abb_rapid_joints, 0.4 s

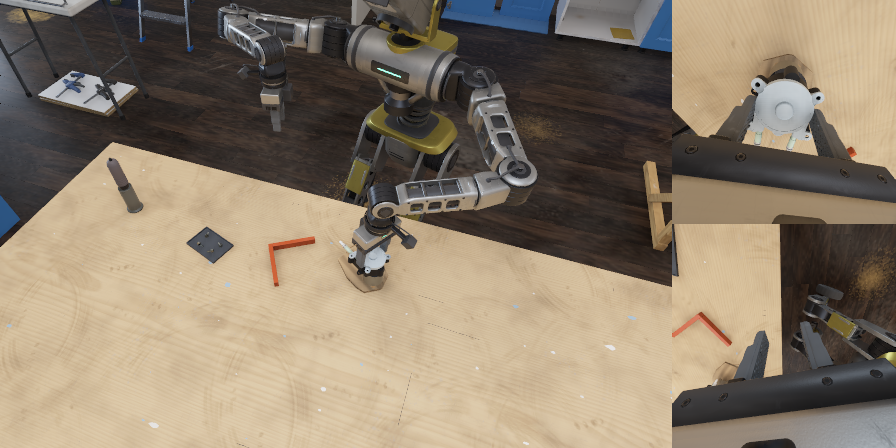R joints 103 58 -84 125 -74 99 -50, 340 -206 248, 0 0 -100, -87 -49 0, 40. L joints 80 45 -85 94 -94 86 -57, 475 205 104, -1 -7 -100, 97 -26 1, 66. Torso joints 367. Base. Camera 1054 530 1002, -52 -39 -76, -60 80 -1
T_ROB_R: MoveAbsJ [103.1,57.8,-84.1,125.2,-74.3,99.5,-50.5], vmax, fine, tool0;
T_ROB_R: g_MoveTo 40.4;
T_ROB_L: MoveAbsJ [79.7,45.5,-84.7,93.9,-94.5,85.8,-57.0], vmax, fine, tool0;
T_ROB_L: g_MoveTo 66.0;
Set_torso [367.4];
Set_base [0.0,0.0,0.0];

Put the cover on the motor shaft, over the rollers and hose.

T_ROB_R: MoveAbsJ [103.1,57.8,-84.1,125.1,-74.3,99.5,-50.5], vmax, fine, tool0;
T_ROB_L: MoveAbsJ [79.6,44.9,-84.9,94.0,-94.7,85.9,-56.3], vmax, fine, tool0;
T_ROB_L: g_MoveTo 57.5;
